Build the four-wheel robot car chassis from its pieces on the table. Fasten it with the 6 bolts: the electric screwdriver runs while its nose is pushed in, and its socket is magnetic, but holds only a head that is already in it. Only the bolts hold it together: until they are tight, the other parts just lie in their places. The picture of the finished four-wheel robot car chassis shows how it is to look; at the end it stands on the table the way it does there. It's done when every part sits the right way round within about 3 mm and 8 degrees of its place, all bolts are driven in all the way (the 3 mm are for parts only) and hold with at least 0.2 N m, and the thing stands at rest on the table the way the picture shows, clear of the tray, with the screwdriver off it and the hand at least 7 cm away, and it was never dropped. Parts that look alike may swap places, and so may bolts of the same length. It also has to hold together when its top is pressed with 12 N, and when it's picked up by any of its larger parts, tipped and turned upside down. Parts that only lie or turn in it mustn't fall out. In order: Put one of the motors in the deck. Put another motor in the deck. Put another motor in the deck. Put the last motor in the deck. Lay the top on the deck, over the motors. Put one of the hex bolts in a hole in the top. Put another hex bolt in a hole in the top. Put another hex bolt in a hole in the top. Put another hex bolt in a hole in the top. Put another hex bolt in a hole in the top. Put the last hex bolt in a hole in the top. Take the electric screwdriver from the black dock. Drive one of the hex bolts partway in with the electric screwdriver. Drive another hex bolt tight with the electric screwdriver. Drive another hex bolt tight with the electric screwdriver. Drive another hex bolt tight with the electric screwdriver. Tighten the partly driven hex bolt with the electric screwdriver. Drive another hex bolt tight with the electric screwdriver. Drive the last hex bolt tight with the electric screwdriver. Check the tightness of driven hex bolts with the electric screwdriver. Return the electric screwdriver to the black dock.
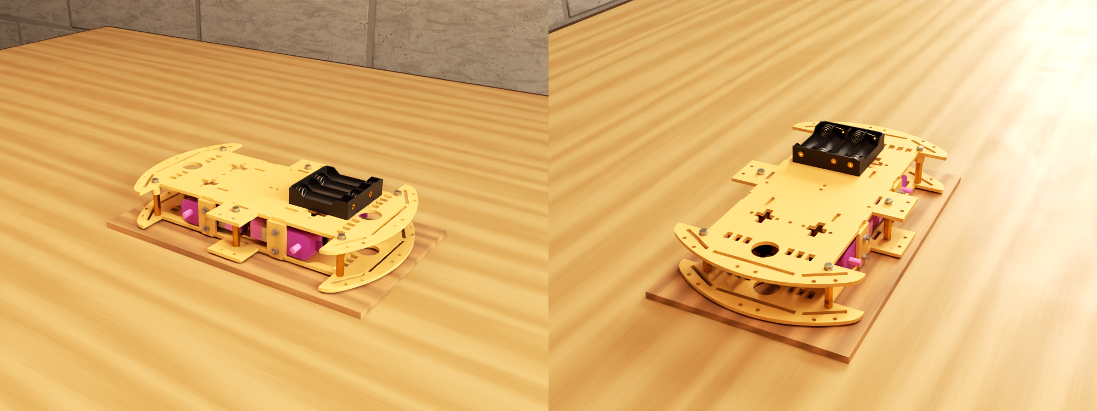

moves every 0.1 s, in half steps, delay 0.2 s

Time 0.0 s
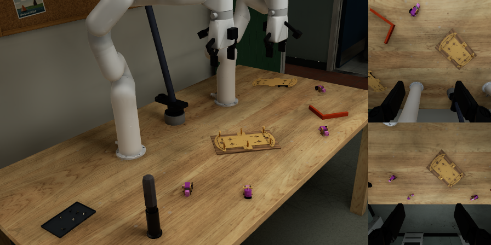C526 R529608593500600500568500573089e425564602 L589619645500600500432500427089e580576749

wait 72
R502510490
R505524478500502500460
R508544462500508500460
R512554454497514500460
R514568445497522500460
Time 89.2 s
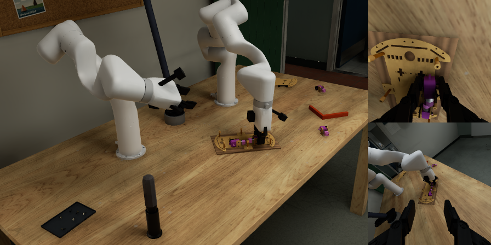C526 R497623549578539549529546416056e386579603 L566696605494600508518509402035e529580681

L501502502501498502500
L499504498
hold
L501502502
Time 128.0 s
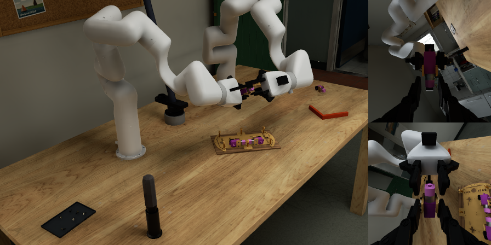C526 R550644607564527571521584449036e430564592 L560638604413493451522584450034e557574690

L561508540500500500505
L570512554
R500502503 L573518567
R495516509495500504500 L571522574
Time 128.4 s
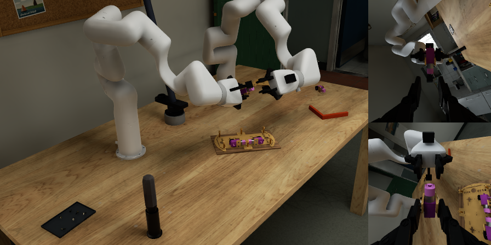C526 R550644607565527571521584449036e430564592 L572640612414493450522584450034e563576689

R491532518488498507500 L572522581503502497497e536520491
R489542522479498512500 L571524587508502491500
R489542522470498517500 L571522587514502483500
R487540521465496521500 L570524585521500478500
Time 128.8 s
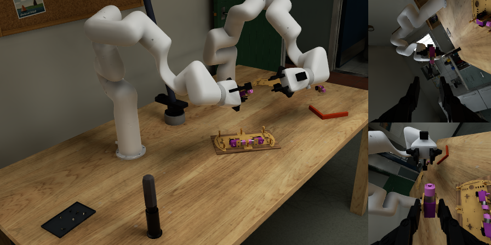C526 R548649610562536569518580443036e430564592 L587645629414497450525584452038e570579688

R488536517465496521500 L565522579522500474500e507494515
R490536516465494521500 L566524580526500471500
R490536516464494519500 L569524581527500470500
R491536515466494518500 L567522582527500470500
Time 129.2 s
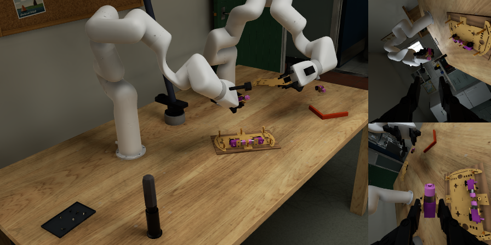C526 R545657614553561560509566425036e428564593 L601650646415520450540585466036e572578692

R488538517467494519500 L567520582526500468500e500494510
R488538517467494522500 L570522582526498468500
R488536517467492522500 L569526581526498468500
R489536515469492523500 L567526582526496468500e501498504
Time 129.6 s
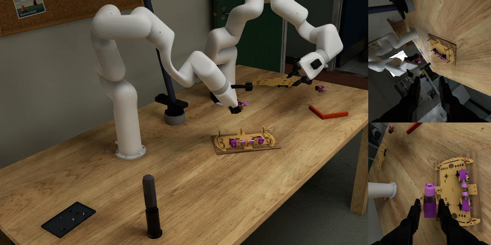C526 R544664617542578546505549413036e430564596 L614654662422543455556581480036e573577694

R487538513469492523500 L567526582526496468500
R489538515469492523500 L570526585526496468500
R489536512469492523500 L570526582524496470500e502502499
R490538510469490525500 L571526584526494468500
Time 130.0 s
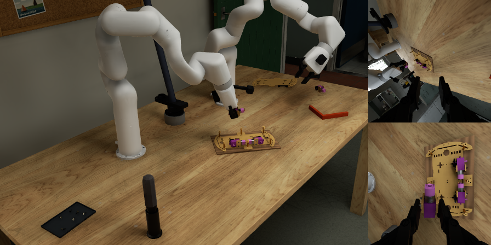C526 R541672620526592529504529404036e436563602 L628659679435566462572569496036e573577695

R492538509471490524500 L569524581524494470500
R491544508472490523500 L571522584525494467500e499504493
R493548504477492519500 L573522585525494467500
R495548504485496513500 L572522581522494467500
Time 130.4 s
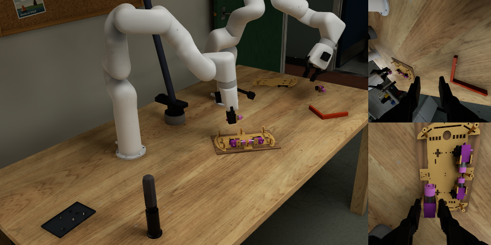C526 R539681622506600507508506401036e447565608 L645665699455586474587549512036e575578695

R501542502 L569524581522492467500e504508489
R503532500 L567524582522492467500
R500526500 L568524584522492467500
R500518500 L568526586520492468500e518518488
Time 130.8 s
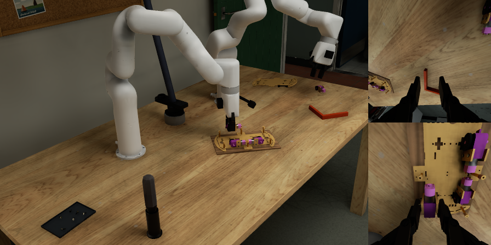C526 R539690623500600500510500400036e454567611 L657669715475596485594528521036e576579694

R500516500 L566528580517494470500
R500512500 L557534570513496479500
R500508500 L548536559507496486500
R502504499 L531544531504498492500e534528498
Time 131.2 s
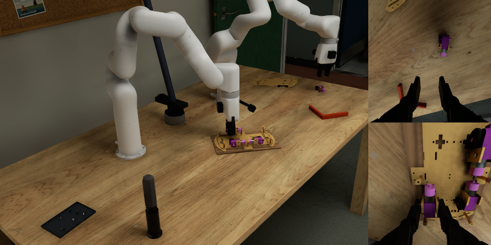C526 R539694623500600500510500400036e457568613 L671674732495600498596506528036e580582692

L517544514
L506540501
L503530500
L500522497
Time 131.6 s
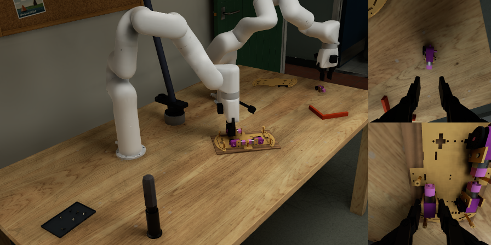C526 R539695623500600500510500400036e458568613 L677684739499600500596501529036e588588692

L497518497
hold
hold
L502500499
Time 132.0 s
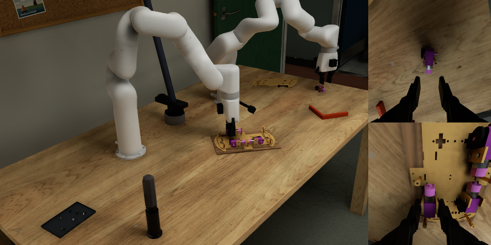C526 R539695623500600500510500400036e458568613 L677687739499600500596500529036e589589692

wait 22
R500500503500498500500
R500502503496496498500
R501504504495494497500
R500506503495494497500
